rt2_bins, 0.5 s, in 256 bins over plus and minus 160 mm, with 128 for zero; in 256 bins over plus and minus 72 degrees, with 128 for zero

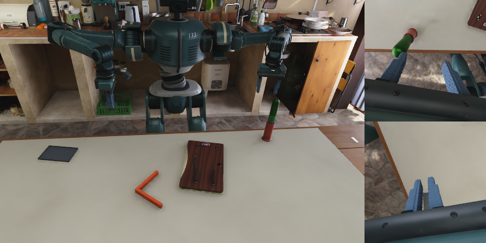R 368 -301 1037, 0 1 -100, 100 0 0, 12. L 299 392 1046, 1 0 -100, -21 -98 0, 66. Base. Camera 1277 -111 1543, -83 10 -55, 10 99 2

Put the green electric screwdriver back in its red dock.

1 128 128 128 128 128 128 228 128 128 128 128 128 128 101 128 128 128
